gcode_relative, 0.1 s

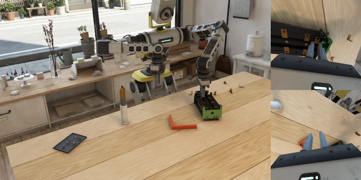R 329 -210 183, 0 -1 -100, -65 76 0, 23. L 433 42 82, -9 9 -99, -89 44 12, 13. Base. Camera 1536 -977 760, -82 42 -40, 48 88 -5

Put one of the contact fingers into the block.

T2 G91 G1 X0.0 Y-0.6 Z-1.3 A1.1 B-0.7 C0.0 S0.0
